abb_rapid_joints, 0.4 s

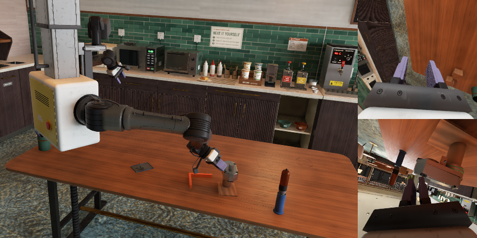R joints 90 50 -125 97 -150 74 -92, 594 -426 167, 53 -59 -61, 38 81 -44, 11. L joints 95 71 -76 115 69 -88 -33, 527 403 454, 56 15 -82, -79 -21 -58, 43. Torso joints 379. Base. Camera -492 -1245 867, 65 69 -33, 74 -67 6
T_ROB_R: MoveAbsJ [90.1,49.8,-125.1,97.0,-150.1,73.9,-92.0], vmax, fine, tool0;
T_ROB_R: g_MoveTo 10.5;
T_ROB_L: MoveAbsJ [95.0,70.6,-75.8,114.8,69.4,-87.9,-32.9], vmax, fine, tool0;
T_ROB_L: g_MoveTo 42.7;
Set_torso [378.8];
Set_base [0.0,0.0,0.0];

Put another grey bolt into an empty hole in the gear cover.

T_ROB_R: MoveAbsJ [89.7,50.4,-124.5,96.8,-150.2,72.1,-91.3], vmax, fine, tool0;
T_ROB_R: g_MoveTo 7.6;
Set_base [0.1,0.0,0.0];
